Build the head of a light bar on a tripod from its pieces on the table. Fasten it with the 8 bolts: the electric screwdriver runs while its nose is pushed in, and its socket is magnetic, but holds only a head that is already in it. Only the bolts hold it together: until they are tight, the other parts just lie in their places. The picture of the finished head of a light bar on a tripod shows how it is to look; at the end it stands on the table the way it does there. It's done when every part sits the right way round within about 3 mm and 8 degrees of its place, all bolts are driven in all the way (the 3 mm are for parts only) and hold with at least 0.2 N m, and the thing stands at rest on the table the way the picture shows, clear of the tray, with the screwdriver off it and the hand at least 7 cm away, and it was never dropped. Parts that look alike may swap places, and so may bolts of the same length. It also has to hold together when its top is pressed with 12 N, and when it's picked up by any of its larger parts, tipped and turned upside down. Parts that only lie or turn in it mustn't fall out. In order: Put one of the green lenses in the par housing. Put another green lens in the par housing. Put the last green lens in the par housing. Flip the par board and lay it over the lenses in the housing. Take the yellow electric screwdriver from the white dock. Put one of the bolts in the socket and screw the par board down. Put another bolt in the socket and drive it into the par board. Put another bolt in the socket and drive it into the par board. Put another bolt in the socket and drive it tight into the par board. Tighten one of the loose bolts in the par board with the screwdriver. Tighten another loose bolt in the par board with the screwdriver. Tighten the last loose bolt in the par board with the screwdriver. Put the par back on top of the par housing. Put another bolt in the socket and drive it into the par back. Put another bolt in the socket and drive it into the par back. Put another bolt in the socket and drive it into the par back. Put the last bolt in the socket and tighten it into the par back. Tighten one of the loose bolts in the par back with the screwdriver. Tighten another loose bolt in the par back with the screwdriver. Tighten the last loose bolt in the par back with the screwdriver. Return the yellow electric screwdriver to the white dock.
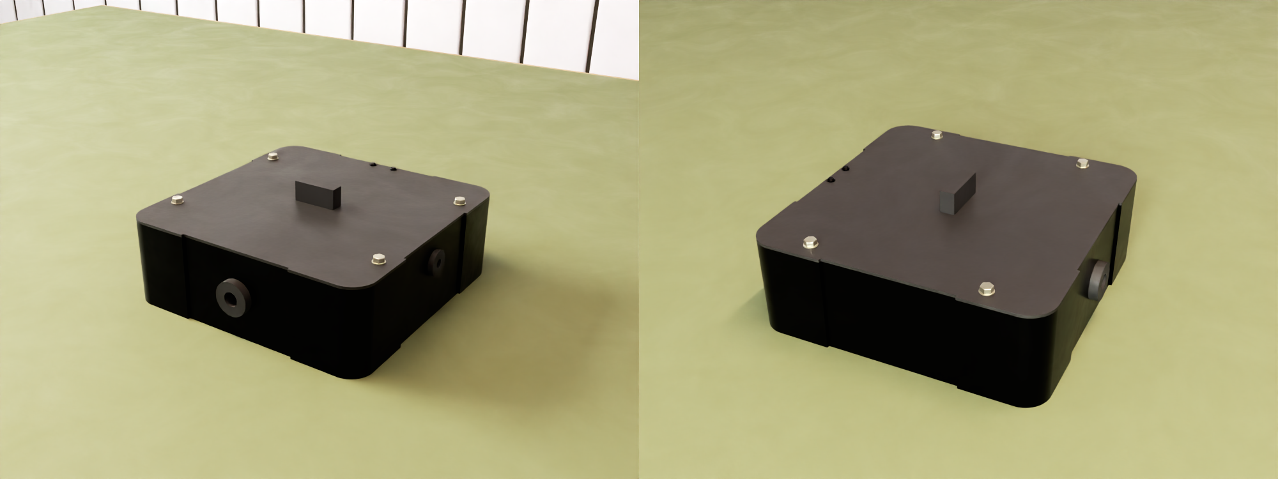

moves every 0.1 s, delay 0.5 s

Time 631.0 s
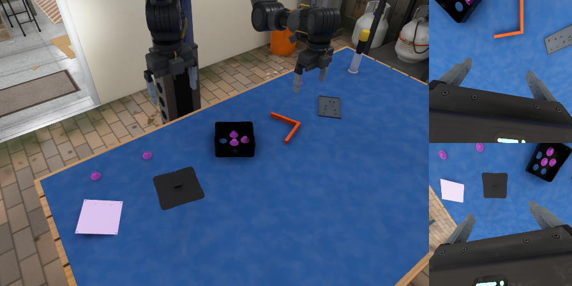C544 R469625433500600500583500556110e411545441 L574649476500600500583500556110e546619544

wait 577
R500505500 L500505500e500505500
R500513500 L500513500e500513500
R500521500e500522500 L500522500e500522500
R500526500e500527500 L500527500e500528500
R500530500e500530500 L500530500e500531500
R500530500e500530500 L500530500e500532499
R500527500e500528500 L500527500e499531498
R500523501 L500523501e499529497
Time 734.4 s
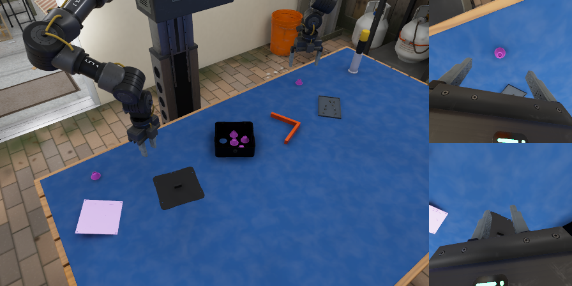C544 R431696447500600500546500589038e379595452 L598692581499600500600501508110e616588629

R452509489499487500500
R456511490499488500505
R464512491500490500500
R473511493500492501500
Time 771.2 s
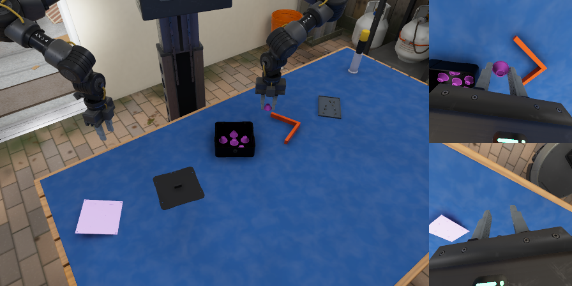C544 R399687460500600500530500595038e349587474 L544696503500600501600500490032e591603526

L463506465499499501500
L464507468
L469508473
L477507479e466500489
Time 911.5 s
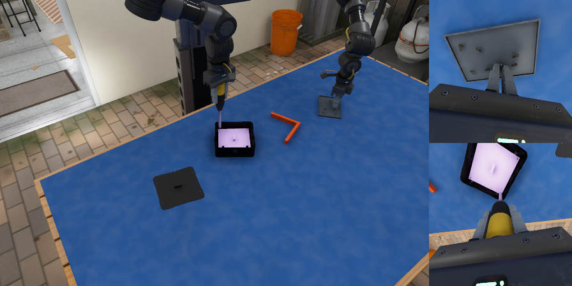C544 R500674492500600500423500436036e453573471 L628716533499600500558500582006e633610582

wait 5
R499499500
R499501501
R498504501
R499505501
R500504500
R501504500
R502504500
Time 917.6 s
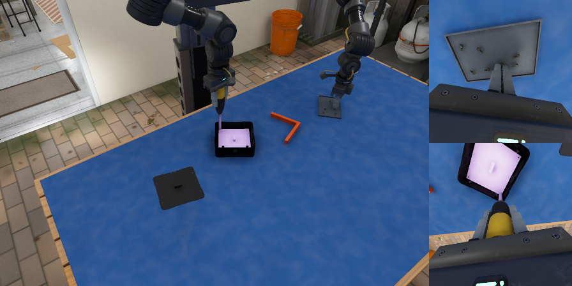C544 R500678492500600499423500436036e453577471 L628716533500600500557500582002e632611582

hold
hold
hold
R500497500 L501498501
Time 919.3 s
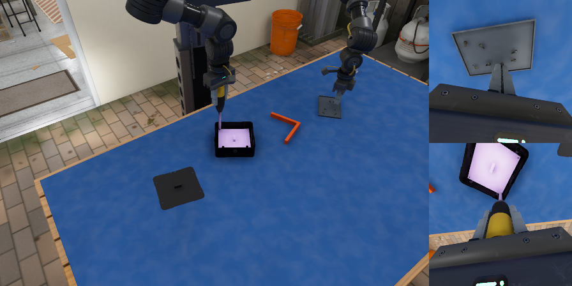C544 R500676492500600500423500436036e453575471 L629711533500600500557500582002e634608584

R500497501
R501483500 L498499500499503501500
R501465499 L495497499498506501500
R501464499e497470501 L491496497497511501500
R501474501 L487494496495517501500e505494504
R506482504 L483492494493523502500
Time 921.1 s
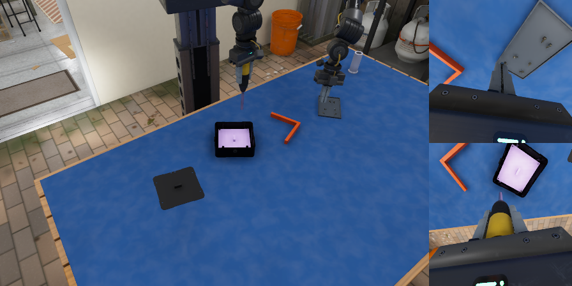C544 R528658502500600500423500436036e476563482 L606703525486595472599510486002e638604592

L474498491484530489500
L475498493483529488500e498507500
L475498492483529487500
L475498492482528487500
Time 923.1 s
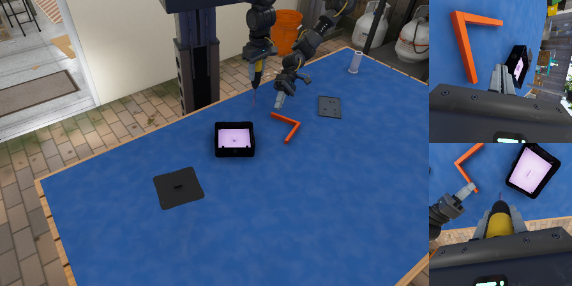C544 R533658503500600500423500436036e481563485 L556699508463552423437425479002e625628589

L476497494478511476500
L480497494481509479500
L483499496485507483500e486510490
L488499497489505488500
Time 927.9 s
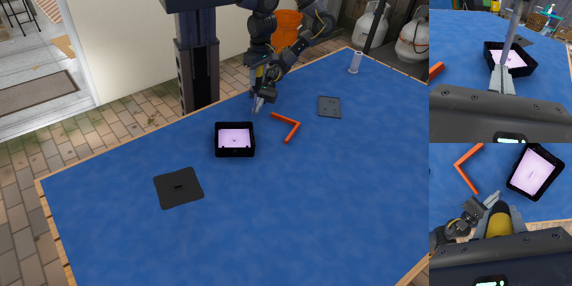C544 R534661501501600503423502437036e480566485 L534698502458524412410500543002e608643580

R496504491508500496500
R497504492507501496500
R498503496
R499501499
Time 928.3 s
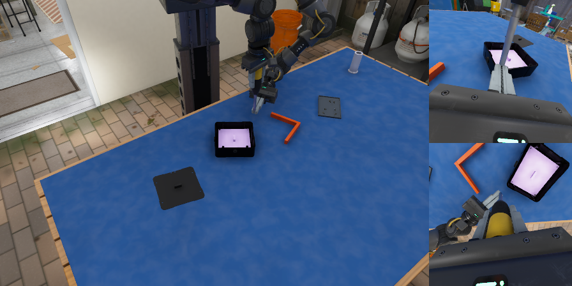C544 R533662498505599512423511437036e474569480 L534697502458524412410500543001e608643580

R500498500
R500497500
R500498500
hold
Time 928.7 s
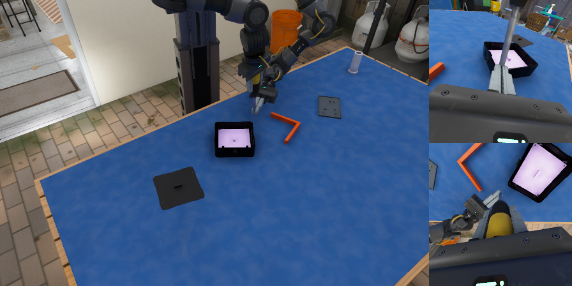C544 R531663495509597522424521439036e468571477 L534697502458523412410500543002e608643580

hold
hold
hold
hold
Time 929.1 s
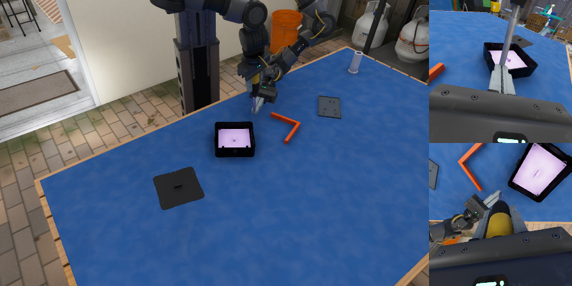C544 R531662495510597521424521439036e467571477 L534697502458523412410500543002e608643580

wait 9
L500500500500500500515
L500500500500500500508
R500499500
hold
hold
R500497500 L501499502
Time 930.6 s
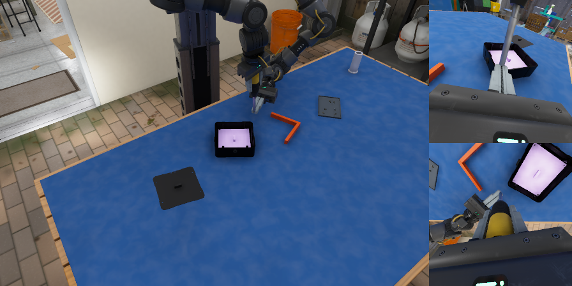C544 R531662495510597521424521439036e467571477 L534697502458523412410500543002e608643580

R499495499 L502499505
R499492498 L504498509
R499490496 L507497513
R498490488498499501500e502488502 L511497514503499502500
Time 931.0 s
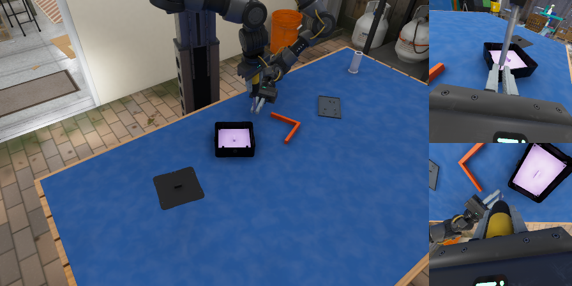C544 R531662495510597521423521439036e467571477 L534697502458523412410500543009e608643580

R497493477495500502500 L515498514507498506500
R496498464492500504500 L522501511513496510500
R495504455490500505500 L526505508518494513500
R496508452490500504500 L530505504521491516500e525478504
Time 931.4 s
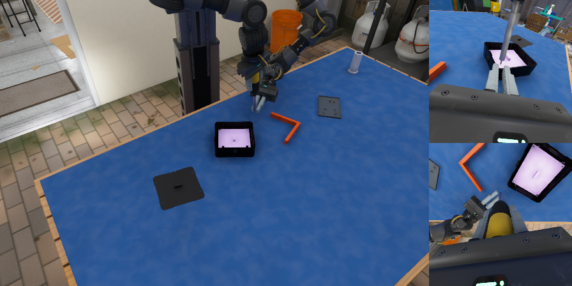C544 R531660494510597521423521439036e467569476 L536696505458523412410500543009e610642583

R497513455491500504500 L532506503524489518500
R497518466493500503500 L533506503525487518500
R498521478495500502500 L533504503525486517500
R497524488 L533504504525484517500
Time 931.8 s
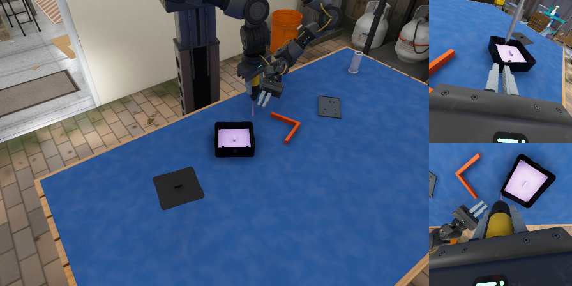C544 R529659480505599511423511437036e470565478 L544696510460533415409481536009e617635587

R498522494 L534504503524483516500
R499517497 L534504503524481515500
R500510498 L533504504524480514500
R499504500 L533503504523479513500e511475495
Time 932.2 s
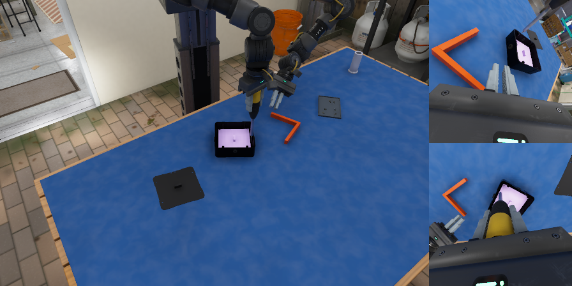C544 R528668465500600501423501437036e475570481 L560699511464554424415448503009e627625589

L535503505523478512500
L534502505522477511500
L534501505522475510500
L534501505521474508500
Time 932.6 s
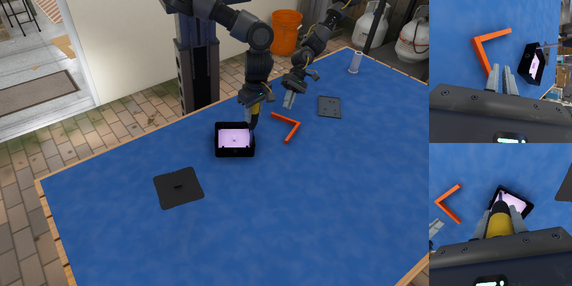C544 R528675463500600501423501437036e476576481 L574701512470571436433437461009e633614590

L535502504521474507500
L535502505520473506500
L534502505520472505500
L533504506519472503500e497492481
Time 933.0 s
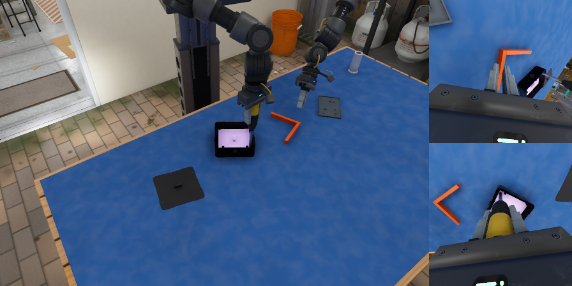C544 R528675463500600501423500437036e476576481 L586702514476583450458444428009e636606588

L533506505518471501500
L534510505517471499500
L533511504516471499500
L531511504514473498500
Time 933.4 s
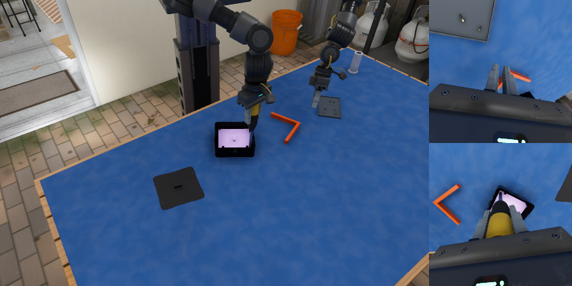C544 R528675463500600501423500437036e476576481 L601703516485593467495466406009e637602583

L527510503512476497500
L519508503509482496500
L511505502506489497500
L505502501503495498500
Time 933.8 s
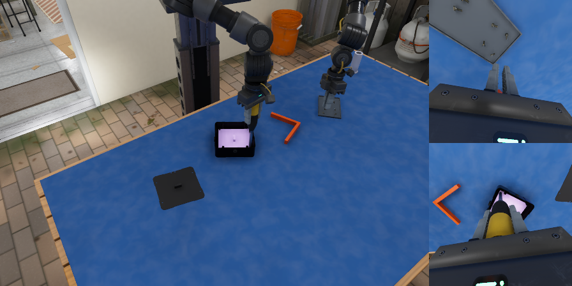C544 R528675463500600501423500437036e476576481 L617707518494599489540492409009e634601575

hold
hold
hold
hold
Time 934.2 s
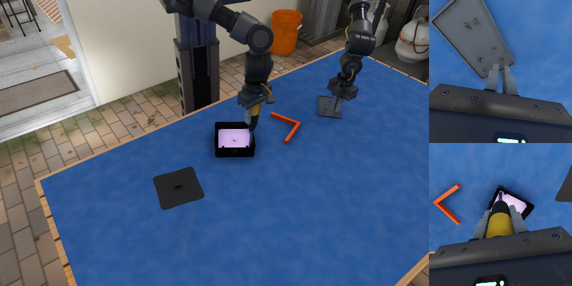C544 R528675463500600501423500437036e476576481 L624710519499600499558500419009e630603568

hold
hold
hold
hold
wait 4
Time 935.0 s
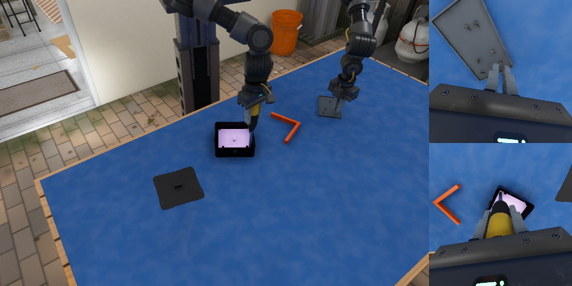C544 R528675463500600501423500437036e476576481 L625710519500600500559500420009e630604568

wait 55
L500500501
R500500499 L501504501
R500501498 L501507502500499500500
R500503499 L501510502
R500503500 L501511501
R500504500 L501510501
R500504499 L500507500
R500505500 L500504500
R501504501 L500503500
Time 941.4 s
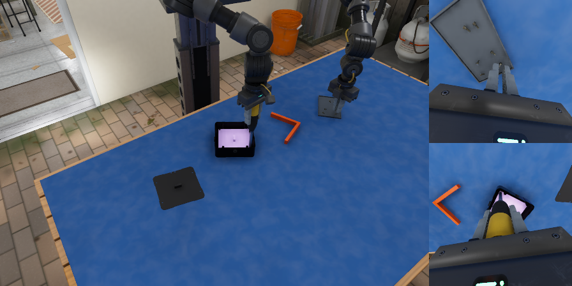C544 R528676463500600501423500437036e476577482 L625712520500600500560500420009e629605568

R500503502
R498503502 L500500500500500500490
R497503501
R497502500500500500500
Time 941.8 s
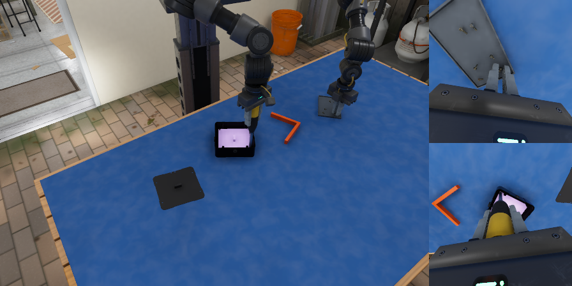C544 R528677463500600501423501437036e477578482 L625716520500600500560500420009e628607567

R498502499 L500500500
R500500498 L500500502
R501500498 L500500504
R502501499 L500500505
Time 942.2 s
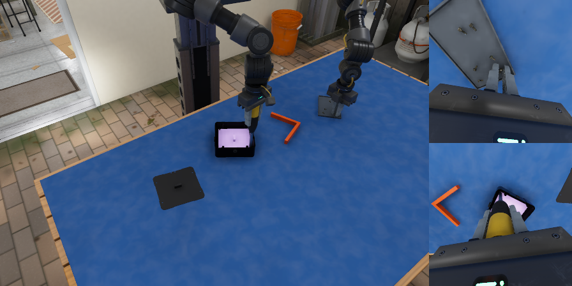C544 R528677463500600500423500437036e476577482 L625716520500600500560500420009e628608567

R502500500 L500500505
R500500501 L500499504
hold
L500500500500500501514
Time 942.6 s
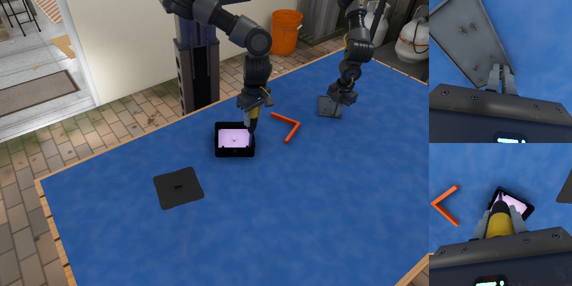C544 R527677463500600501423501437036e476578482 L625716521500600500560500420006e629607568

L500500500500500501504
hold
L499500500
L498500498
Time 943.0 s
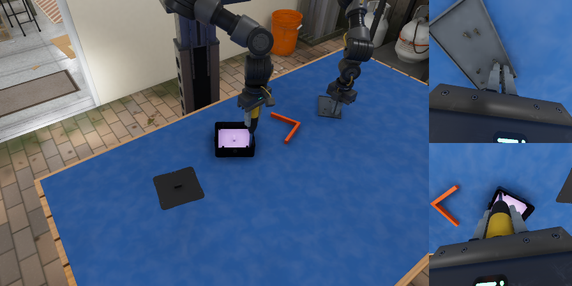C544 R528677463500600500423500437036e476578482 L625716522500600500560500420006e629607569

L497500497
L497499497
L496499498
L496500498
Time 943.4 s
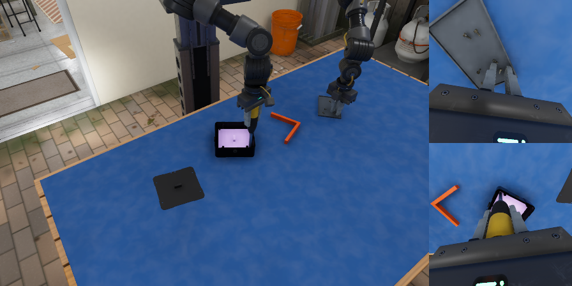C544 R528677463500600500423500437036e476578482 L625716522499600500560501420010e629607569

L496500498
L497500498e500498496
hold
hold
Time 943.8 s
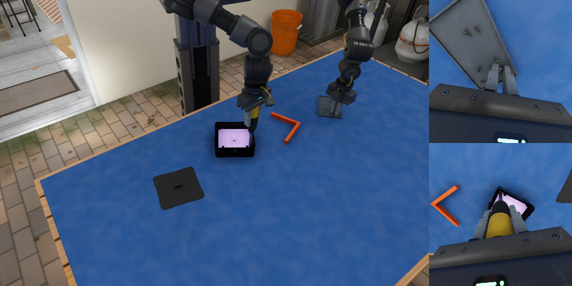C544 R528677463500600500423500437036e476578482 L624716521499600500560501420010e629607568

hold
hold
hold
hold
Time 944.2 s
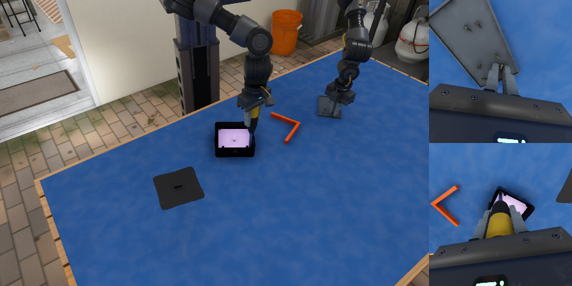C544 R528677463500600500423500437036e476578482 L623716521499600500560501420010e629607567

hold
hold
hold
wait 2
R500502500 L499501499500500499500
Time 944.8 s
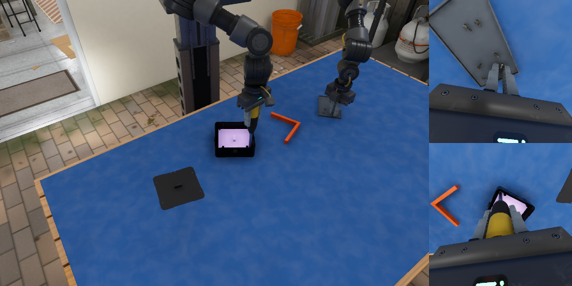C544 R528677463500600500423500437036e476578482 L623716521499600500560501420010e629607567

R500505500 L499502499
hold
R500504500
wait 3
L499502499500500500490
hold
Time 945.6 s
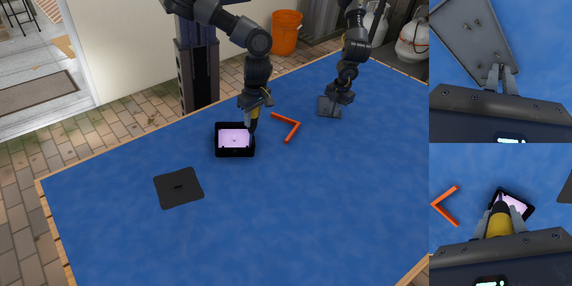C544 R528678463500600500423500437036e477579482 L623716520500600500560500420010e628607567

hold
hold
hold
hold
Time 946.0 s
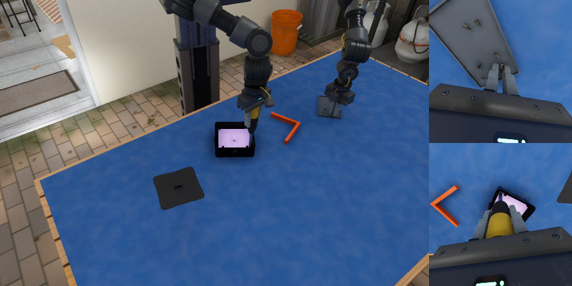C544 R528678463500600500423500437036e477579482 L623716520500600500560500420010e628607567

hold
hold
hold
hold
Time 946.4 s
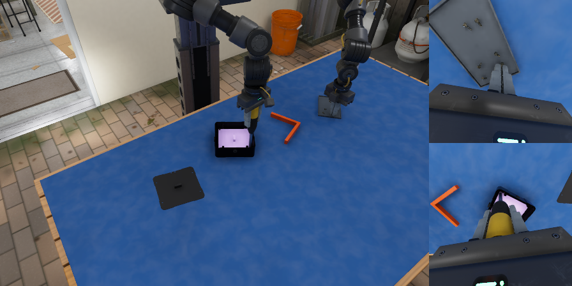C544 R528678463500600500423501437036e477579482 L623716520500600500560500420002e628607567

hold
hold
hold
R500501499
